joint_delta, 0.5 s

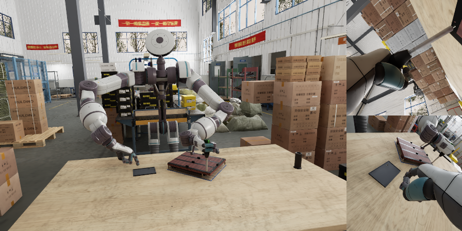R joints 86 45 -110 70 -45 61 79, 667 -288 99, 0 0 -100, -26 97 0, 0, tips 44 95 117, 40 136 149, 8 50 80. L joints 53 34 -79 93 -41 -92 16, 737 267 205, 36 93 3, -93 36 -9, 0, tips 48 -77 128, 29 -50 82, 8 -50 81. Torso joints 567. Base. Camera 1887 -155 630, -97 13 -19, 14 99 -3

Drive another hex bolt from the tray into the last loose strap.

R500499500498500501499500t500500500m500500500 L495496501491499505507500t499497498i501493491m500493491 B500500500
